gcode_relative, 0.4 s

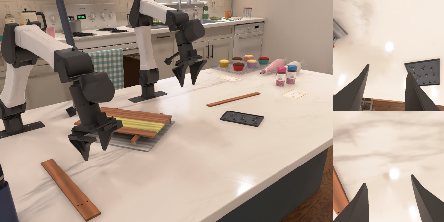R 492 -168 814, 23 11 -97, -22 97 6, 59. L 346 305 888, 41 -6 -91, 14 99 0, 51. Camera 1176 -420 1209, -75 55 -37, 60 80 -3

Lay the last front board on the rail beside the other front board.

T1 G91 G1 X21.7 Y-73.2 Z-10.7 A-2.0 B-2.2 C-7.5 S59.4
